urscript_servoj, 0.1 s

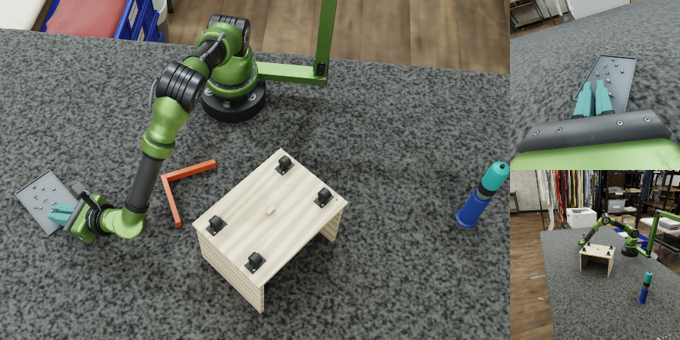R joints 5 58 -16 92 -89 67 -55, 399 -333 26, -18 -90 -40, -98 20 0, 10. Camera 894 192 1108, -52 -8 -85, -13 99 -1
servoj([0.0927, 1.0161, -0.2845, 1.6023, -1.5576, 1.1778, -0.9642])
rq_move(227)

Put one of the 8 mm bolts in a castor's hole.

servoj([0.0956, 1.0271, -0.2838, 1.5957, -1.5577, 1.1744, -0.9589])
